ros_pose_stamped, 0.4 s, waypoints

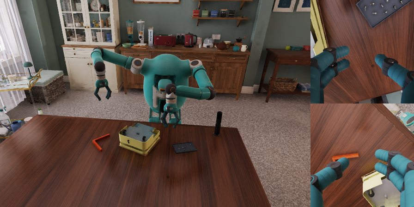R 331 -441 272, 0 0 -100, -64 77 0, 40, tips 0 -29 145, 12 28 146, -12 27 147. L 524 56 193, 26 4 -96, 36 92 14, 39, tips 0 29 145, 12 -28 147, -12 -28 146. Base. Camera 1643 58 922, -89 -8 -46, -9 100 1
right_pose: {position: {x: 0.3309, y: -0.4412, z: 0.2719}, orientation: {x: 0.340, y: -0.940, z: -0.001, w: 0.000}}
right_gripper: {position: 0.0396}
right_thumb: {thumb_x: 0.0000, thumb_y: -0.0292, thumb_z: 0.1455}
right_index: {index_x: 0.0115, index_y: 0.0276, index_z: 0.1465}
right_middle: {middle_x: -0.0115, middle_y: 0.0275, middle_z: 0.1467}
left_pose: {position: {x: 0.5243, y: 0.0564, z: 0.1932}, orientation: {x: 0.192, y: 0.972, z: 0.045, w: 0.127}}
left_gripper: {position: 0.0393}
left_thumb: {thumb_x: 0.0000, thumb_y: 0.0288, thumb_z: 0.1453}
left_index: {index_x: 0.0115, index_y: -0.0276, index_z: 0.1466}
left_middle: {middle_x: -0.0115, middle_y: -0.0275, middle_z: 0.1463}
base: {forward: 0.0000, left: 0.0000, turn_left: 0.000}

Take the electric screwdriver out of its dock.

right_pose: {position: {x: 0.3309, y: -0.4401, z: 0.2724}, orientation: {x: 0.340, y: -0.940, z: 0.000, w: 0.000}}
right_gripper: {position: 0.0385}
right_thumb: {thumb_x: 0.0000, thumb_y: -0.0288, thumb_z: 0.1454}
right_index: {index_x: 0.0115, index_y: 0.0277, index_z: 0.1464}
right_middle: {middle_x: -0.0115, middle_y: 0.0283, middle_z: 0.1461}
left_pose: {position: {x: 0.5242, y: 0.0573, z: 0.1930}, orientation: {x: 0.191, y: 0.973, z: 0.039, w: 0.124}}
left_gripper: {position: 0.0395}
left_thumb: {thumb_x: 0.0000, thumb_y: 0.0290, thumb_z: 0.1453}
left_index: {index_x: 0.0115, index_y: -0.0277, index_z: 0.1465}
left_middle: {middle_x: -0.0115, middle_y: -0.0277, middle_z: 0.1462}
base: {forward: -0.0178, left: 0.0684, turn_left: 0.000}
